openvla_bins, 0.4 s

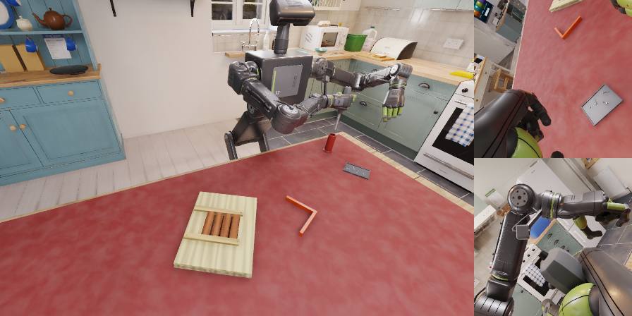R 559 -318 1118, 56 -39 73, 83 31 -47, 3, tips 15 38 122, 17 68 124, 6 43 77, -10 38 74, -22 36 71. L 692 -174 1029, 17 86 49, 60 -48 64, 22, tips 16 -21 107, 17 -72 108, 6 -44 74, -10 -40 66, -21 -39 59. Base. Camera 681, 3 -81 -58

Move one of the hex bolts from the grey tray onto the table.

128 128 128 128 128 128 1 128 128 128 128 128 128 128 128 128 128 128 128 128 128 128 106 151 126 133 174 155 12 129 119 126 129 136 126 128 128 125 128 128 125 129 127 125 128 128 128
